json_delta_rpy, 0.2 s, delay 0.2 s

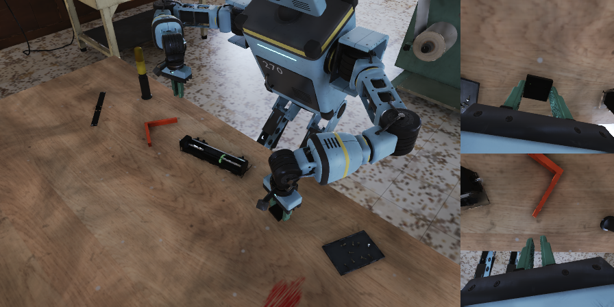R 400 -288 119, 0 0 -100, 25 -97 0, 14. L 537 333 64, -13 -5 -99, -21 -97 8, 47. Base. Camera 1092 660 879, -53 -50 -68, -70 72 1

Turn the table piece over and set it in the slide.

{"right": {"position": {"x": -0.1, "y": 1.0, "z": 8.8}}, "left": {"position": {"x": -9.1, "y": -37.1, "z": 15.4}, "rotation": {"roll": -6.4, "pitch": 8.6, "yaw": 8.5}, "grip": 0.34}}
